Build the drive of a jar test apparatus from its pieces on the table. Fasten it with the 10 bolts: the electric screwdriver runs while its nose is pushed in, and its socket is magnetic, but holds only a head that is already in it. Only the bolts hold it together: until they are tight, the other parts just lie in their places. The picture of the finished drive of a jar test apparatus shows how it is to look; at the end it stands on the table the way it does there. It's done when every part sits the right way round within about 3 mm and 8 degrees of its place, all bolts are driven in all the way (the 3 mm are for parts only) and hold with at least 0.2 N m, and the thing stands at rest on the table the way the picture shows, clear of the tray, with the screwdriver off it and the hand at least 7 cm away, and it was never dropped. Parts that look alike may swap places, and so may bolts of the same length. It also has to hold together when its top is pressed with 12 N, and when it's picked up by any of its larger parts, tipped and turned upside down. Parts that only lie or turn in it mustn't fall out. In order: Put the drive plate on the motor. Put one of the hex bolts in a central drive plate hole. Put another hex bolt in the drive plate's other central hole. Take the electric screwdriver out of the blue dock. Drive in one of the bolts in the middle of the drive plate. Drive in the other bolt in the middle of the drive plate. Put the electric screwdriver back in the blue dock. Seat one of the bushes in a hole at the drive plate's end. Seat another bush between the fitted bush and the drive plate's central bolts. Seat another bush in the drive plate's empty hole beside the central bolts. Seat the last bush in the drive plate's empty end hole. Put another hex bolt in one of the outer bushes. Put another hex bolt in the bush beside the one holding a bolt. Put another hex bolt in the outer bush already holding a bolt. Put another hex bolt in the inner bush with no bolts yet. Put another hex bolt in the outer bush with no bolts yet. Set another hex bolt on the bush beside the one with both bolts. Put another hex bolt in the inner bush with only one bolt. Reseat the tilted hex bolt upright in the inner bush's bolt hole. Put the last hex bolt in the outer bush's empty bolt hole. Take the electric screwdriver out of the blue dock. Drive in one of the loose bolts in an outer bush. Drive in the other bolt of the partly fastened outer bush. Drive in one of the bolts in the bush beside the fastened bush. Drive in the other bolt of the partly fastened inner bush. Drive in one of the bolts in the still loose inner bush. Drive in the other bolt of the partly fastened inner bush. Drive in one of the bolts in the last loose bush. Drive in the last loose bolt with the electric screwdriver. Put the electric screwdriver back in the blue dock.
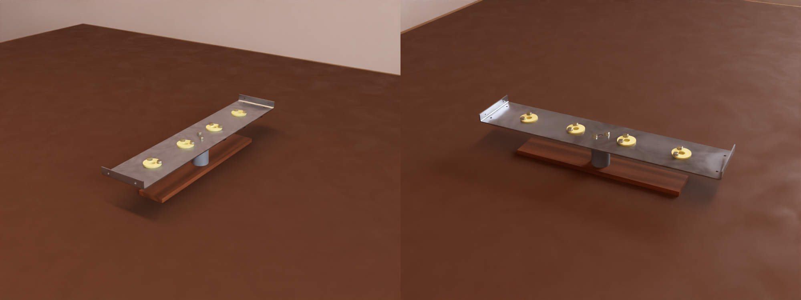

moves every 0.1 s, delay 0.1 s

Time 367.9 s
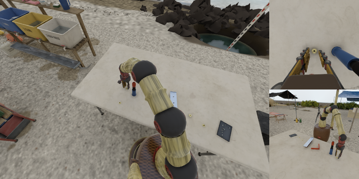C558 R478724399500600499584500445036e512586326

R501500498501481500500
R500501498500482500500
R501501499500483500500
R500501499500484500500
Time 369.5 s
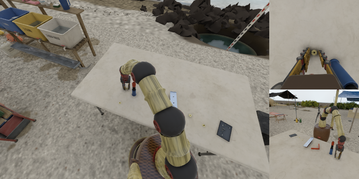C558 R478729398500600500600500491031e512588327

hold
hold
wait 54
R501497499
R500490499
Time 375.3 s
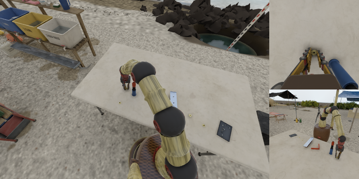C558 R478729398500600500600500491021e512588327

R500481499
R501473499500501500500
R503469499499502500500
R506466501499503500500
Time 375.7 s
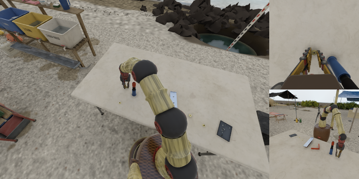C558 R478721398500600500599500490021e512584325

R509465502499505501500
R515466504500510501500
R521469506499514501500
R527477508499516500500
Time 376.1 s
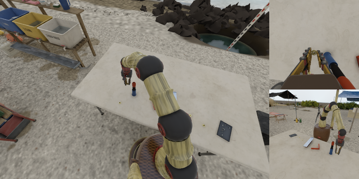C558 R483707400499600500598501479021e517576322

R529485510499518500500
R530492510499519501500
R530494509499519501500
R530496508499518500500
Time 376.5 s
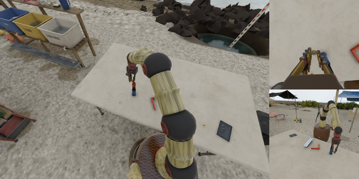C558 R494702405497600498589502454021e523573322

R529496508499518500500
R529497508499519500500
R530497510499519500500
R529497509499518500500
